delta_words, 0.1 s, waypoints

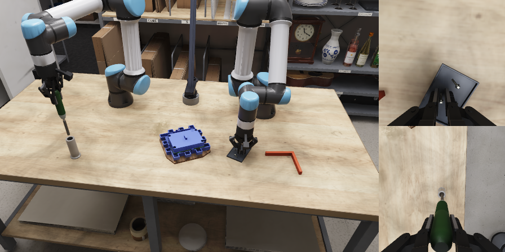R -540 592 983, 0 100 -1, -16 -1 -99, 30. L 242 888 988, 0 100 1, -100 -1 8, 11. Camera 917, 0 60 80, 100 0 0

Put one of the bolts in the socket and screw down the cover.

R up 1 tipaway 0 close 20 L right 0 tipaway 0
